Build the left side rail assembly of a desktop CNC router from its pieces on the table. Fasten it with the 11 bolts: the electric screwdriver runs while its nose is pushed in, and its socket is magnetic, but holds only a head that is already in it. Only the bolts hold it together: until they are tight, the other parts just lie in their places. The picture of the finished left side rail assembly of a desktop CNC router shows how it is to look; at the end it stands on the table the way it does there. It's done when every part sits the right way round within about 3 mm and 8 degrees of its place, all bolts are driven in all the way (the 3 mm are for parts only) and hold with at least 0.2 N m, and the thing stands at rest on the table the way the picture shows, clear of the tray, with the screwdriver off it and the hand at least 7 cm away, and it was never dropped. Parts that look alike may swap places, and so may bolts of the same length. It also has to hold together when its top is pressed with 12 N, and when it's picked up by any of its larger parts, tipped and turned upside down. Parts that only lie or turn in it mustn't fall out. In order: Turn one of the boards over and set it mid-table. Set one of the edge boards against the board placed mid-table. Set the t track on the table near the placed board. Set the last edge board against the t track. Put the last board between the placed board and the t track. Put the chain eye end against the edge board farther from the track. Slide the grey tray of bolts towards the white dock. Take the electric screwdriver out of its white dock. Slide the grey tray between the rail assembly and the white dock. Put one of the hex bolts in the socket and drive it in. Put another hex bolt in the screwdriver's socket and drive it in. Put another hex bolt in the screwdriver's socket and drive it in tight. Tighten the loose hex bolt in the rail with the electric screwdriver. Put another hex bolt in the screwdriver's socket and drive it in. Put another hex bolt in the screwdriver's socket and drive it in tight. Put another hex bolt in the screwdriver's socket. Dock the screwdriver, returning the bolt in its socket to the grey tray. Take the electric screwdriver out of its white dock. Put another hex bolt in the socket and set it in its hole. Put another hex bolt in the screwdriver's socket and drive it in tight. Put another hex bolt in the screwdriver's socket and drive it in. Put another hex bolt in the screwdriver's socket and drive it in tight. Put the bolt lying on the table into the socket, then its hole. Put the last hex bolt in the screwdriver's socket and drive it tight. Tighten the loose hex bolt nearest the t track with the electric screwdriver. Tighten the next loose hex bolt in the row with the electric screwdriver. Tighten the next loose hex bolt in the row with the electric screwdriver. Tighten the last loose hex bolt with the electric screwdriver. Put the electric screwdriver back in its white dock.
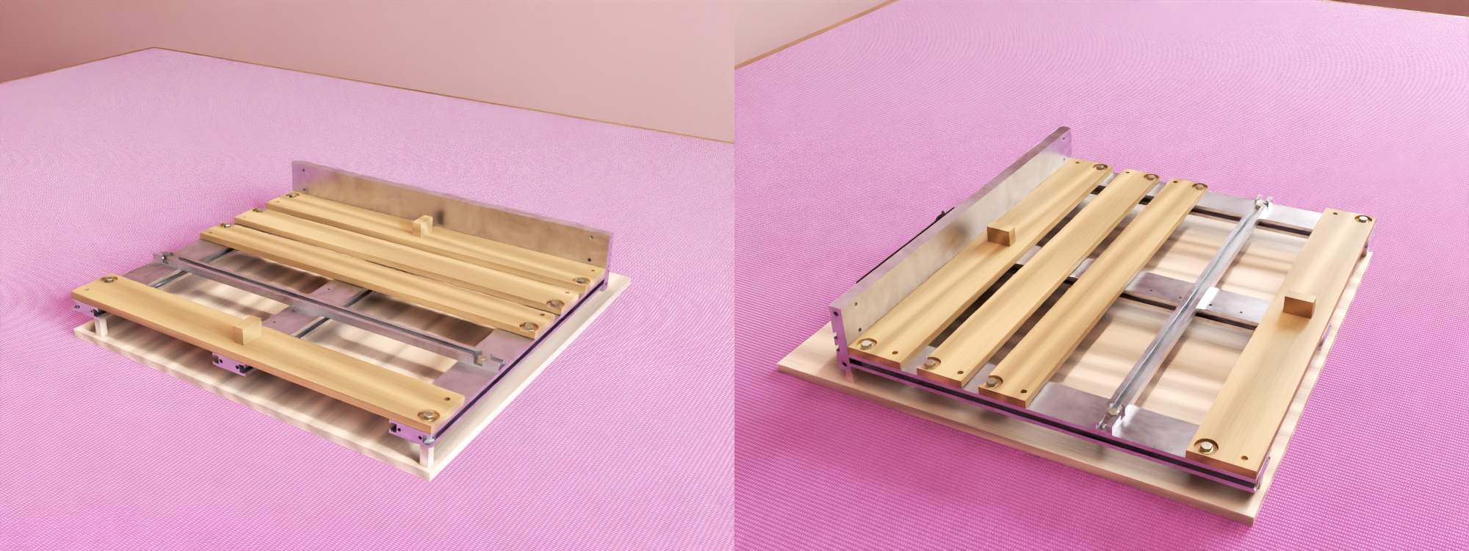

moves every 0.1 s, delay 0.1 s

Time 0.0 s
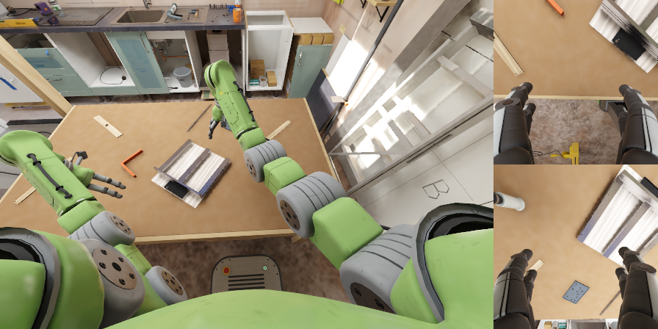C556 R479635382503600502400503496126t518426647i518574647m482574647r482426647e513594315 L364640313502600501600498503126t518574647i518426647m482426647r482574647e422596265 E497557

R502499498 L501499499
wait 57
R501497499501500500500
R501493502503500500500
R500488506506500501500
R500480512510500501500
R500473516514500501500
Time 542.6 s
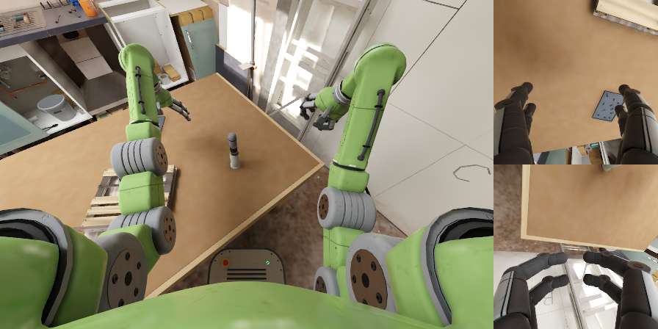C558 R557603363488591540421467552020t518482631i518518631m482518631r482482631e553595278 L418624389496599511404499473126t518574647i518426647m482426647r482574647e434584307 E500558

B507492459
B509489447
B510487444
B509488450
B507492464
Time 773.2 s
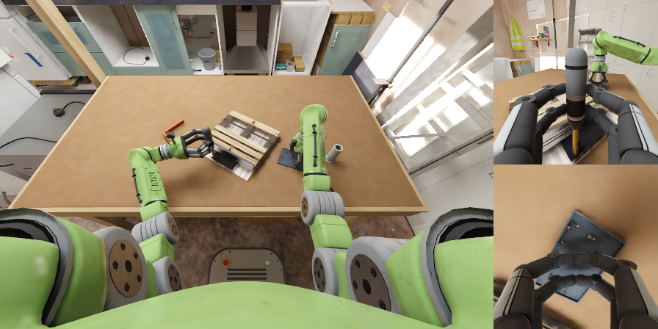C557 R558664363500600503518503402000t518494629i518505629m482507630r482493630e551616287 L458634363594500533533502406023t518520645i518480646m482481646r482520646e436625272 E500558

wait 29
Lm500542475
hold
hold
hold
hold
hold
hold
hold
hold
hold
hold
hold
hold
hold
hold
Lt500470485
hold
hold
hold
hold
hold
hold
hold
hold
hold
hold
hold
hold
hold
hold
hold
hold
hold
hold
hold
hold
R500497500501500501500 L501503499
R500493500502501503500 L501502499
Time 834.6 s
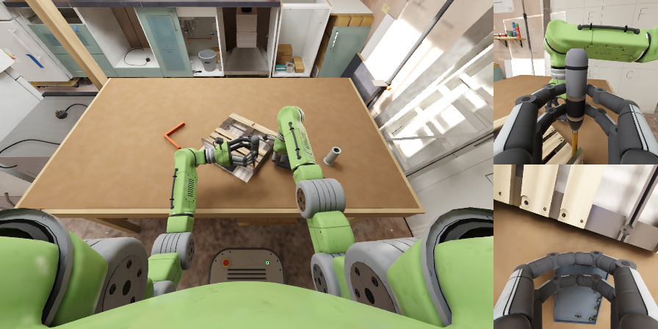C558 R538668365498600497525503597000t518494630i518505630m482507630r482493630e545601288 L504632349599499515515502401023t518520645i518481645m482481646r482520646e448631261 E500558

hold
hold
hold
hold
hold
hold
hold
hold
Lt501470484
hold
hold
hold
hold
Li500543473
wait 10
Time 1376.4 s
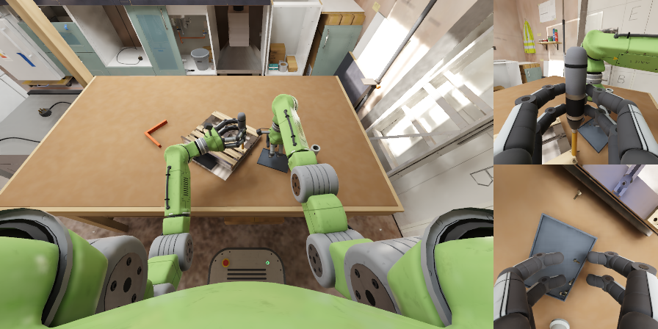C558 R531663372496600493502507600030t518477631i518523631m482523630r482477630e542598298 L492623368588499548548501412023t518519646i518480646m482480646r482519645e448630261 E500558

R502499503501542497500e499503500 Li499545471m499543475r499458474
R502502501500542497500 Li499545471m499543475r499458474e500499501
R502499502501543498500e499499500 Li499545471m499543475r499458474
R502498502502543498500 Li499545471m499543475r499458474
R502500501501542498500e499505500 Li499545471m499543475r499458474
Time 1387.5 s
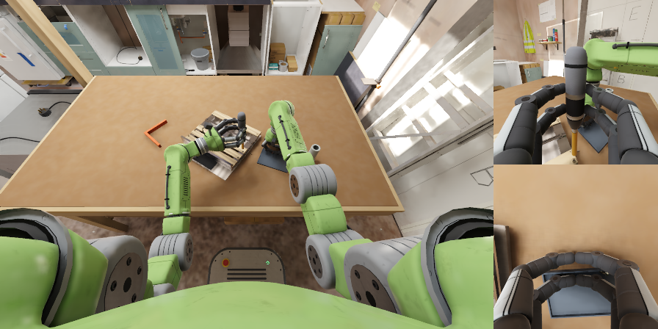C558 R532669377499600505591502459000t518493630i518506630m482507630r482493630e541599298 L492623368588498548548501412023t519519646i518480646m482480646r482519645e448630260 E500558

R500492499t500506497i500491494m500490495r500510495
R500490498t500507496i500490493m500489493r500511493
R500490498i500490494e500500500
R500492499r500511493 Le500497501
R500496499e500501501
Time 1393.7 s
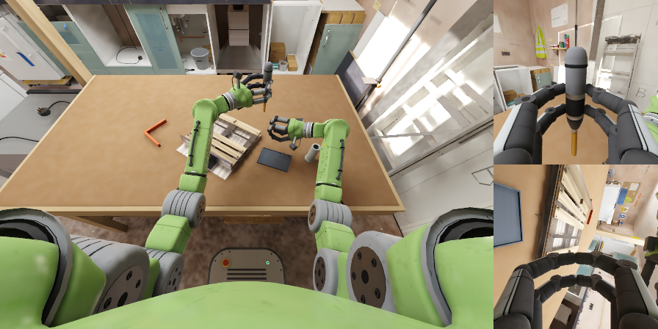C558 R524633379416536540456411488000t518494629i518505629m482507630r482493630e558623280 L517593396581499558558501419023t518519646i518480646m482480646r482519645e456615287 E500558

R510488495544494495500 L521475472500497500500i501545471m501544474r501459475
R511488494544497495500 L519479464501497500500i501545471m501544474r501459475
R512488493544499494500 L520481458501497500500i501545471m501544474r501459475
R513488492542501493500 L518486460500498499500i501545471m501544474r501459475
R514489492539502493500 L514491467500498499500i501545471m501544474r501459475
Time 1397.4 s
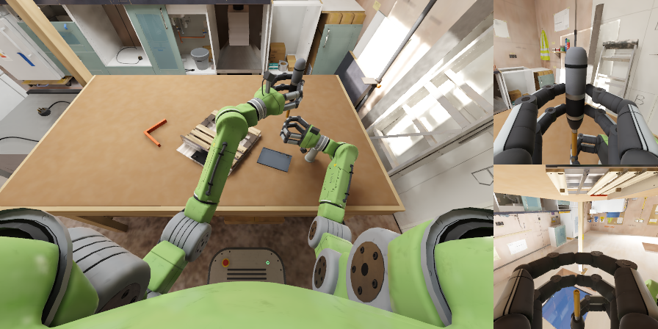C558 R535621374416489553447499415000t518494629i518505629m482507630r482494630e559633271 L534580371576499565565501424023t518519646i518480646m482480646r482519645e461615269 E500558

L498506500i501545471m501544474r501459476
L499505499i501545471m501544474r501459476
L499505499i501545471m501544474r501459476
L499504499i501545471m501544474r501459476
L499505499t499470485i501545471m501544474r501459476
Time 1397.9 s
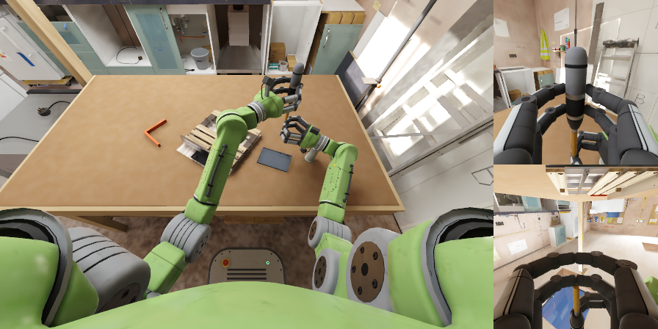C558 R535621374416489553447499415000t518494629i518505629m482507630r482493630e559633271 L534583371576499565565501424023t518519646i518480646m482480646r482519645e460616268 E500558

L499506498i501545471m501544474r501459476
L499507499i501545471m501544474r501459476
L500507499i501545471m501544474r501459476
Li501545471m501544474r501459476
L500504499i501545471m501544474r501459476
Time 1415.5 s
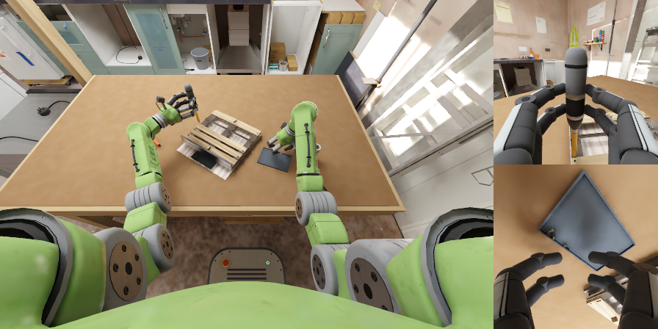C558 R538659373484597520409493460034t518475631i518525631m482525630r482475630e548620287 L436624410566498575575502434023t518519646i518480646m482480646r482519645e429618292 E500558

R500511499 L501503499
R500513499 L501503499
R500511499 L501502499
R501507499 L500501499
L500501498
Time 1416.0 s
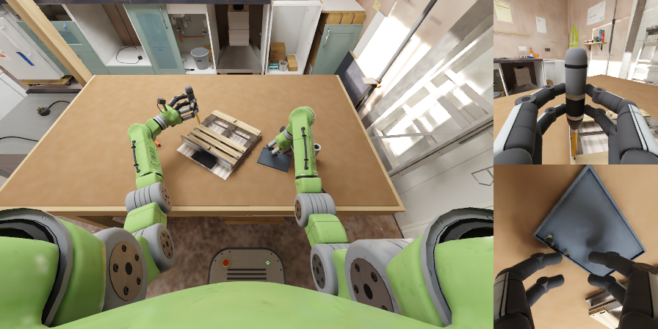C558 R537665374485597519409494460034t518475631i518525631m482525630r482475630e548622287 L436626410566498575575502434023t518519646i518480646m482480646r482519645e429618292 E500558

L501501498
L501502499
L501501499
hold
hold
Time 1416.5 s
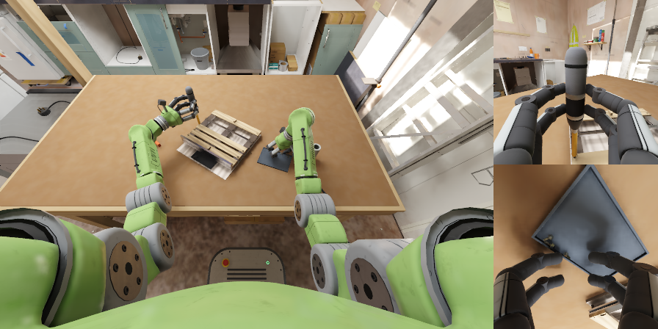C558 R538665374485597519409494460034t518475630i518525631m482525630r482475630e548622287 L436627410566498575575502434023t518519646i518480646m482480646r482519645e429618293 E500558

R500500499
Rt500499501
hold
hold
Rt500500501
hold
hold
Rt500500501
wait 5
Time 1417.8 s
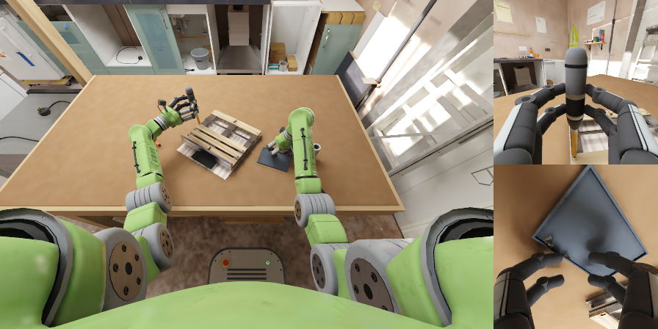C558 R537665374486597519409495460034t518475631i518525631m482525630r482475630e548622287 L436627410566498576576502434023t518519646i518480646m482480646r482519645e428618293 E500558

Rt500499501
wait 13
Rt500499500
Lr500460477
hold
hold
hold
Rt500500501
hold
hold
hold
hold
L500500499
L500497500
L501496500
L501495499
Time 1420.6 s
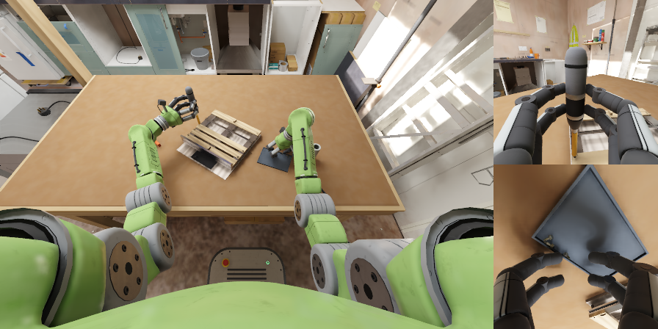C558 R538665374486597519409495460034t518475630i518525631m482525630r482475630e548622287 L436626410566499575575502434023t518519646i518480646m482480646r482519645e428618293 E500558

L501496498
Rt500499501 L501498498
L501500499
L501501500
L501501500
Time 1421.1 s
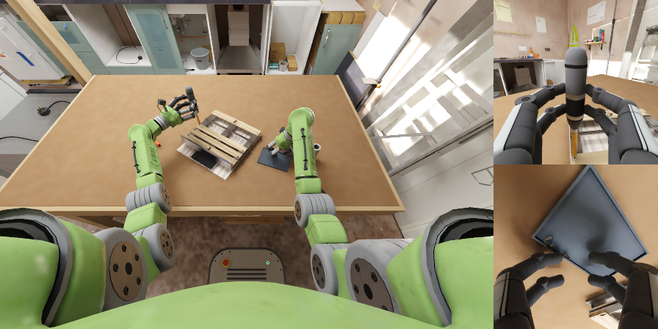C558 R538665374486597519409495460034t518475631i518525631m482525630r482475630e548622287 L436626410566498575576502434023t518519646i518480646m482480646r482519645e429618292 E500558

L501501499
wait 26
Rt500500501
hold
hold
hold
hold
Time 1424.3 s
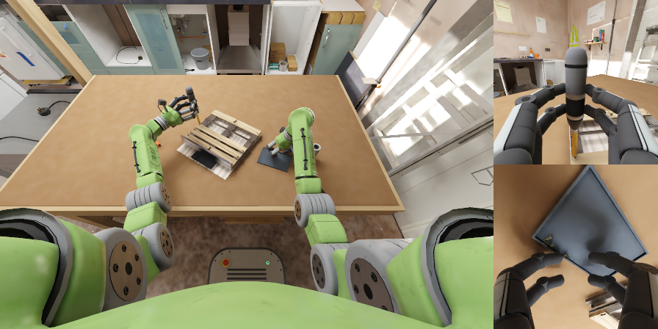C558 R537665374486597519409495460034t518475631i518525631m482525630r482475630e548622287 L436627411566498575576502434023t518519646i518480646m482480646r482519645e428618293 E500558

hold
hold
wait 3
Rt500499500
hold
hold
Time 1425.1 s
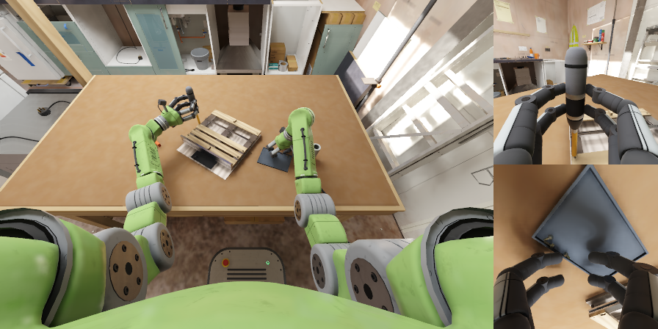C558 R537665374486597519409495460034t518475630i518525631m482525630r482475630e548622287 L436627411566498575576502434023t518519646i518480646m482480646r482519645e428618293 E500558

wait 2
L500500499
L500497499
L500496499
hold
Rt500499501
hold
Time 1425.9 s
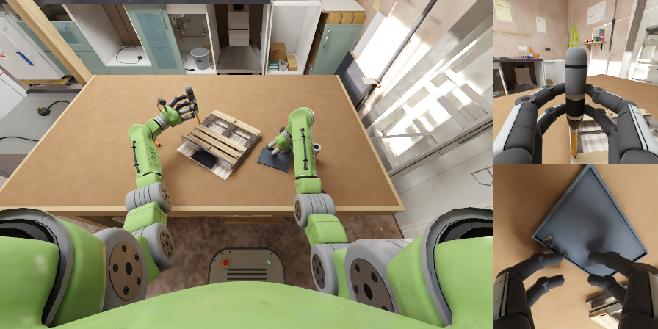C558 R538665374486597519409495460034t518475630i518525631m482525630r482475630e548622287 L436626410566499575575502434023t518519646i518480646m482480646r482519645e429618292 E500558

Rt500499502 L501499498
L501500498
L501501499
L500501500
hold
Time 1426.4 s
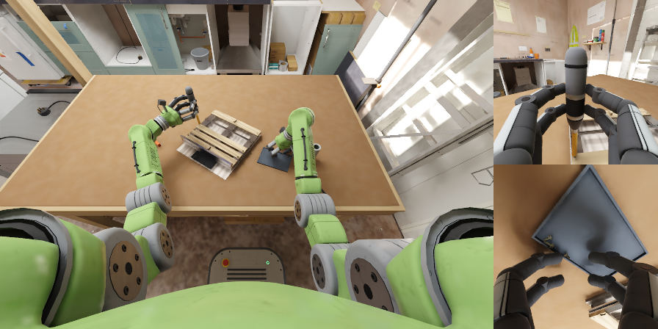C558 R538665374486597519409495460034t518475631i518525631m482525630r482475630e548622287 L436626410566498575576502434023t518519646i518480646m482480646r482519645e429618292 E500558

hold
L501501499
hold
hold
hold
hold
Rt500499500
hold
hold
Rt500500501
Rt500500501
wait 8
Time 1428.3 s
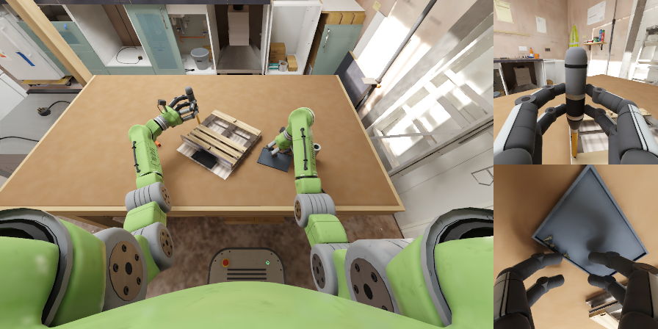C558 R537665374486597519409495460034t518475630i518525631m482525630r482475630e548622287 L436627411566498576576502434023t518519646i518480646m482480646r482519645e428618293 E500558

hold
hold
hold
hold
hold
hold
Rt500499500
hold
hold
Rt500499501
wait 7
Rt500500501
hold
L501500499
L501497499
L501496499
L501495499
hold
Rt500499501 L501498499
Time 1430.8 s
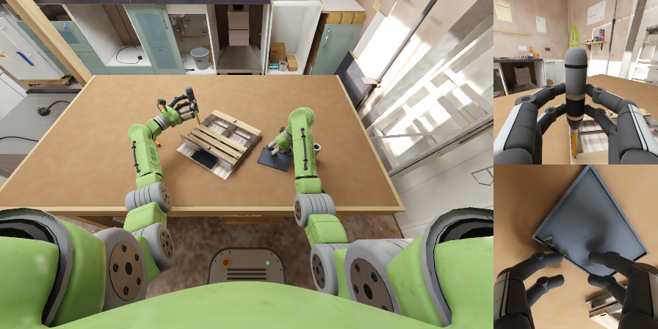C558 R538665374486597519409495460034t518475631i518525631m482525630r482475630e548622287 L436626410566499575576502434023t518519646i518480646m482480646r482519645e429618292 E500558

L501500499
L500501499
L500501499
L501501499
L501501498
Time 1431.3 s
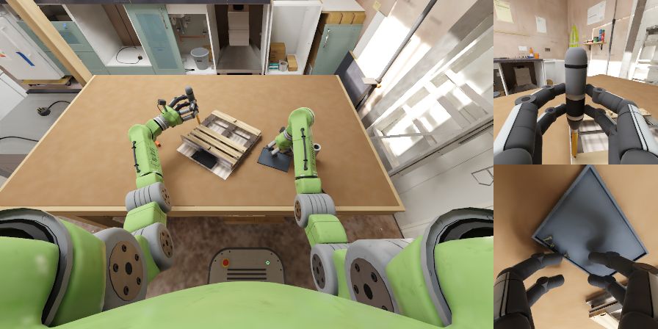C558 R538665374486597519409495460034t518475631i518525631m482525630r482475630e548622287 L436626410566498575575502434023t518519646i518480646m482480646r482519645e428618293 E500558

hold
hold
hold
hold
L501501499
hold
hold
Lt500469484
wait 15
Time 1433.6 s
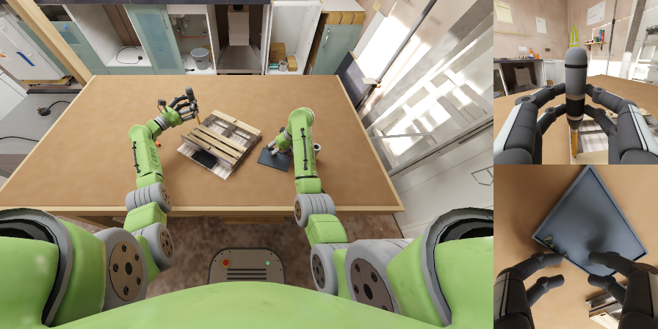C558 R537665374486597519409495460034t518475631i518525631m482525630r482475630e548622287 L436627410566498575576502434023t518519646i518480646m482480646r482519645e428618293 E500558

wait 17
L501499499
L501497499
hold
L501497499
hold
L501498498
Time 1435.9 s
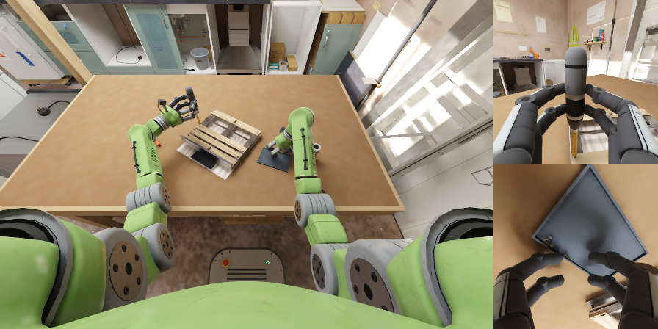C558 R538665374486597519409495460034t518475631i518525631m482525630r482475630e548622287 L436626410566498575575502434023t518519646i518480646m482480646r482519645e429618292 E500558

L501500498
L501501499
L501501499
L501500499
Rt500499501
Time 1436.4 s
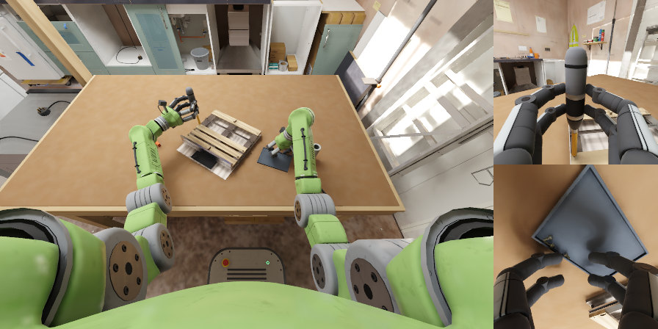C558 R538665374486597519409495460034t518475631i518525631m482525630r482475630e548622287 L437627410566498575575502434023t518519646i518480646m482480646r482519645e429618292 E500558

hold
L500499499
hold
hold
L501498499
hold
hold
hold
Rt500498501
hold
hold
hold
hold
Rt500499501
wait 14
Rt500500501
hold
hold
hold
Rt500499501
hold
hold
hold
hold
hold
L501500499
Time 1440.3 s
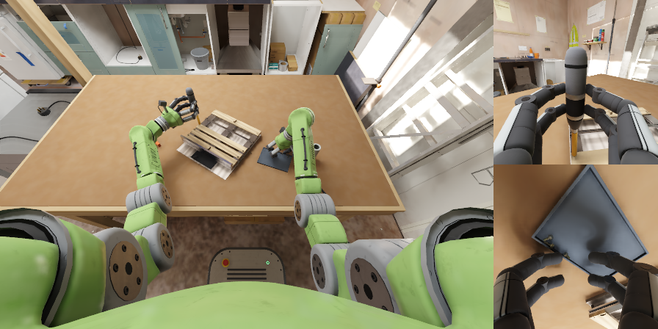C558 R538665374486597519409495460034t518475631i518525631m482525630r482475630e548622287 L436627410566498575575502434023t518519646i518480646m482480646r482519645e429618292 E500558

L501503499
L501504499
L501506499
hold
L501505499
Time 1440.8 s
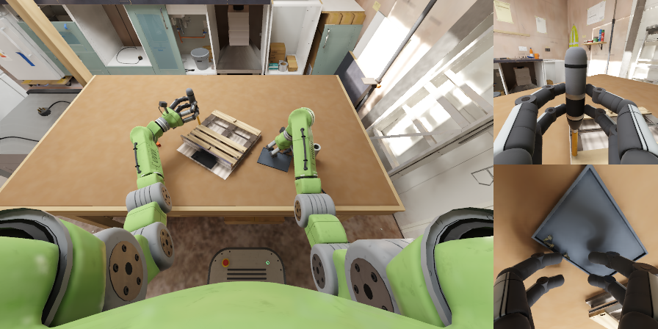C558 R537665374486597520409495460034t518475631i518525631m482525630r482475630e548622287 L436628411566498575576502434023t518519646i518480646m482480646r482519645e428619293 E500558

hold
hold
hold
hold
hold
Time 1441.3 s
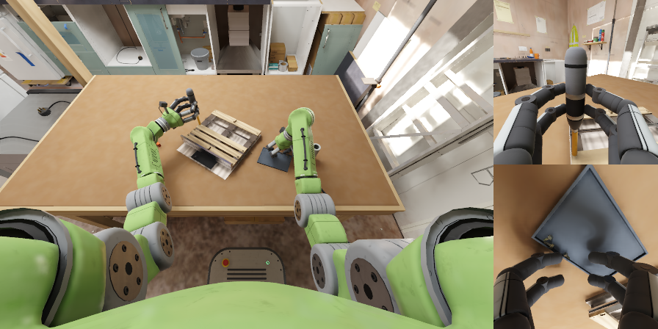C557 R537665374486597519409495460034t518475631i518525631m482525630r482475630e548622287 L436629411566498576576502435023t518519646i518480646m482480646r482519645e428619293 E500558

L501505498
L501506498
hold
R499501499
R497501498
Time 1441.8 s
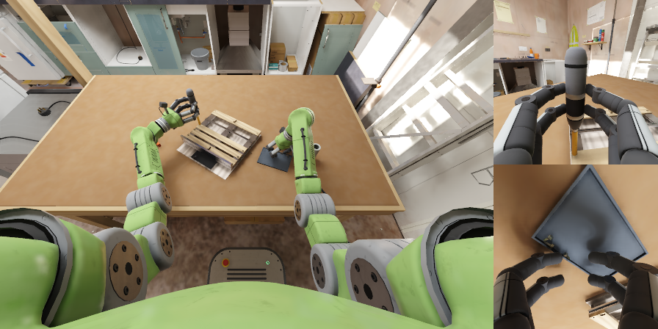C557 R537665374486597520409495460034t518475631i518525631m482525630r482475630e548622287 L436629411565498576576502435023t518519646i518480646m482480646r482519645e428619293 E500558

R495501498 L501505499
R494501497 L500506499r501460478
R494500497
R495499498
R496498498 Lr501459477
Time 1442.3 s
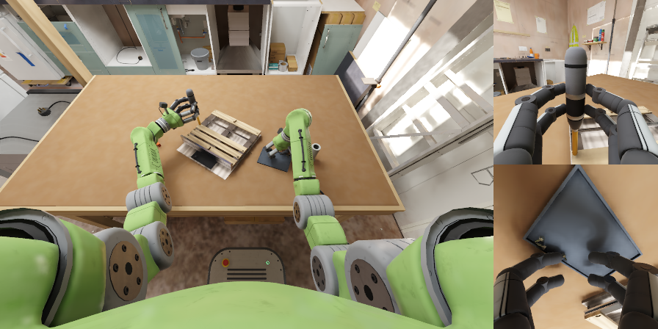C557 R535665373486597519409495460035t518474631i518525631m482525630r482475630e547622286 L436629411565498576576502435023t518519646i518480646m482480646r482520645e428619293 E500558

R497497498t500501499 Lr501459477
R499492499 L501506498r501459477
R501487500 Lr501459477
R501486501 Lr501459477
R502488501 Lr501459477
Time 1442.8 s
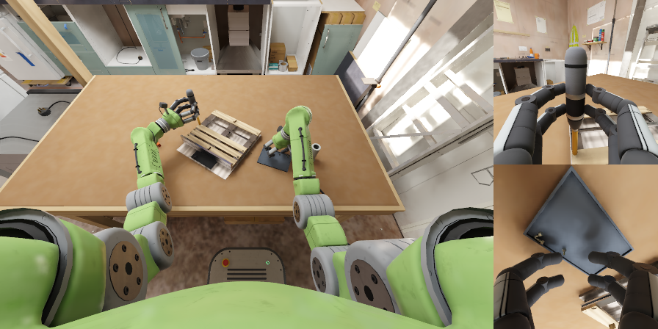C557 R534661373485597520409494460034t518475631i518525631m482525630r482475630e547621286 L436629411565498576576502435023t519519646i518480646m482480646r482520645e428619293 E500558

R501493501 Lr501459477
Li501545471r501459477
Li501545471r501459477
L501506499i501545471r501459477
Li501545471r501459477
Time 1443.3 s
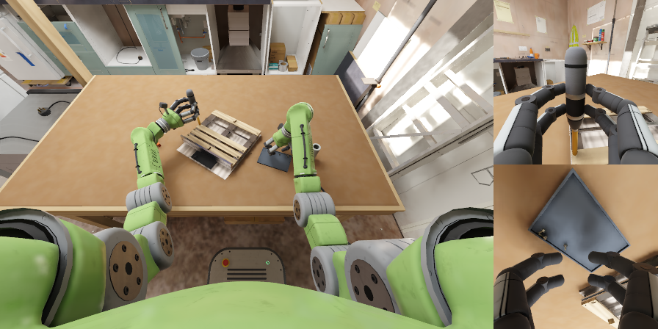C558 R534659373485597520409494460034t518475630i518525631m482525630r482475630e547620287 L436630411565498576576502435023t519519646i518480646m482480646r482520645e428619293 E500558

Li501545471m501543473r501459477
Li501545471m501543473r501459477
Li501545471m501543473r501459477
Li501545471m501543473r501459477
Li501545471m501543473r501459477
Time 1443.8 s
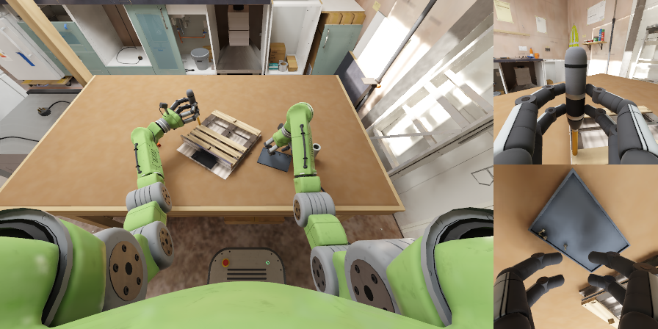C558 R534659373485597520409494460034t518475630i518525631m482525630r482475630e547620287 L436630411565498576576502435023t519519646i518480646m482480646r482520645e428619293 E500558

L501506498i501545471m501543473r501459477
Lt500469483i501545471m501543474r501459476
L502505498499501500500t500467482i501541475m501540478r501456474
L502505498i501540476r501455472
L501506498i501542475m501540477r501457474
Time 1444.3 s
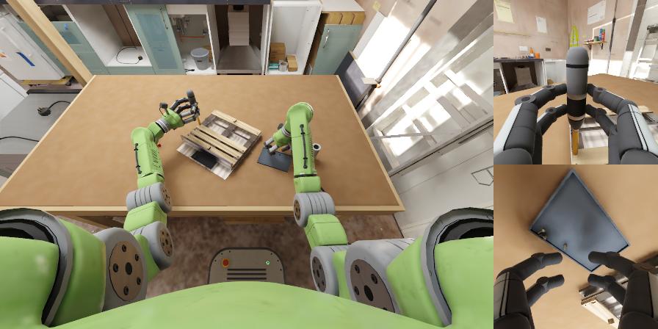C558 R534659373485597520409494460034t518475630i518525631m482525630r482475630e547620287 L436630411565498576576503435023t519520646i518481645m482481645r482521646e428619293 E500558

Li501543473m501542475r501458475
Lm501542475r501458476
Lm501542475r501458476
Li501544473m501542475
Li501544473m501542475
Li501544473m501542475
Li501544473m501542475r501458475
Li501544473m501542475r501458475
Li501544473m501542475r501458475
Li501544473m501542475r501458475
Li501544473m501542475r501458475
Li501544473m501542475r501458475
Li501544473m501542475r501458475
Li501544473m501542475r501458475
Li501544473m501542475r501458475
Li501544473m501542475r501458475
Li501544473m501542475r501458475
Li501544473m501542475r501458475
Li501544473m501542475r501458475
Li501544473m501542475r501458475
Li501544473m501542475r501458474
Li501544473m501542475r501458474
Lt499468482i501544473m501542475r501458474
Li501544473m501542475r501458475
Li501544473m501542475r501458475
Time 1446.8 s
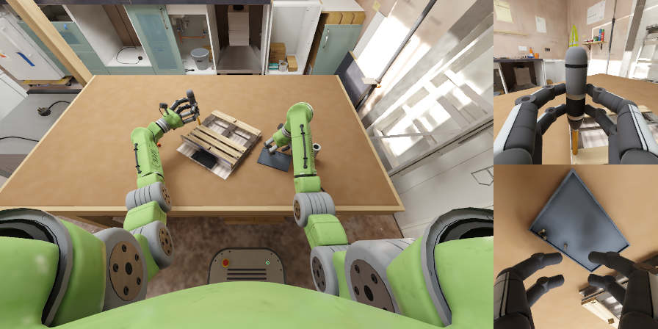C558 R534659373485597520409494460034t518475630i518525631m482525630r482475630e547620287 L436630411566498575575502434023t519520646i518480645m482481645r482520646e428619293 E500558

Li501544473m501542475r501458475
Li501544473m501542475r501458475
Li501544473m501542475r501458475
Li501544473m501542475r501458475
Li501544473m501542475r501458474
Li501544473m501542475r501458474
Li501544473m501542475r501458474
Li501544473m501542475r501458474
Li501544473m501542475r501458474
Li501544473m501542475r501458474
Li501544473m501542475r501458474
Li501544473m501542475r501458474
Li501544473m501542475r501458474
Li501544473m501542475r501458474
Li501544473m501542475r501458474
Li501544473m501542475r501458474
Li501544473m501542475r501458474
Li501544473m501542475r501458474
Li501544473m501542475r501458474
Li501544473m501542475r501458474
Li501544473m501542475r501458474
Li501544473m501542475r501458474
Li501544473r501458474
Li501544473r501458474
Li501544473r501458474
Li501544473r501458474
Li501544473m501542476r501458474
Li501544474m501542476r501458474
Li501544474m501542476r501458474
Li501544473m501543475r501458474
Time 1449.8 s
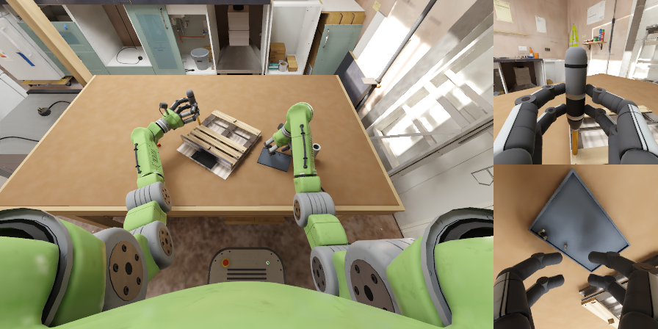C557 R534659373485597520409494460034t518475630i518525631m482525630r482475630e547620287 L436630411566498575575502434023t518519646i518480646m482480646r482520645e428619293 E500558

Lt500469483i501545472m501543475r501458475
Li501545472m501543475r501459475
Li501545472m501543475r501458475
Li501545472m501543475r501458475
Li501545472m501543475r501458475
Li501545472m501543475r501458475
Li501545472m501543475r501458475
Li501545472m501543475r501458475
Li501545472m501543475r501458475
Li501545472m501543475r501458475
Li501545472m501543475r501458475
Li501545472m501543474
Li501545472m501543474
Li501545472m501543475r501458475
Li501545472m501543475r501458475
Li501545472
Li501545472m501543474
Li501545472m501543474
Li501545472
Li501545472
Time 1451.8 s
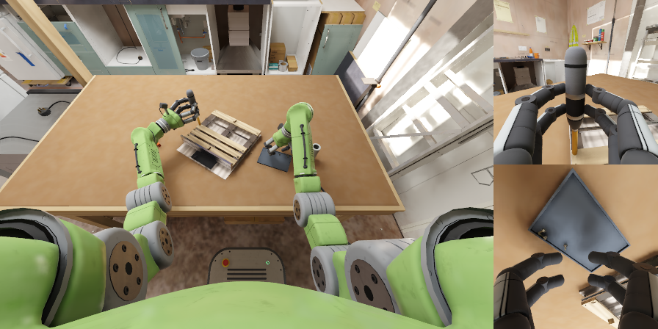C557 R534659373485597520409494460034t518475630i518525631m482525630r482475630e547620287 L436630411566498575575502434023t518519645i518480646m482480646r482519645e428619294 E500558

Li501545472
Li501545472
Li501545472
Li501545472
Li501545472
Li501545472
Li501545472
Li501545472
Li501545472
Li501545472
Li501545472m501543475r501458475
Li501545472m501543475r501458475
Li501545472r501458475
Li501545472r501458475
Li501545472r501458475
Li501545472r501458475
Li501545472r501458475
Li501545472r501458475
Li501545472r501458475
Li501545472r501458475
Li501545472r501458475
Li501545472r501458475
Li501545472r501458475
Li501545472r501458475
Li501545472r501458475
Li501545472r501458475
Li501545472r501458475
Li501545472r501458475
Li501545472r501458475
